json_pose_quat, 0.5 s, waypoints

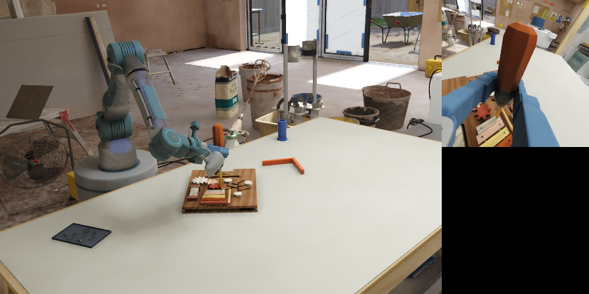R 594 80 175, -4 93 -37, 100 5 0, 33. Base. Camera 1688 -878 713, -71 62 -34, 67 74 -5
{"arm": {"position": [0.594, 0.080, 0.175], "rotation": [0.404, -0.570, -0.601, -0.388], "gripper": 0.033}, "base": [0.000, 0.000, 0.000]}

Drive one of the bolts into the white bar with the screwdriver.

{"arm": {"position": [0.594, 0.080, 0.173], "rotation": [0.405, -0.571, -0.600, -0.387], "gripper": 0.020}}
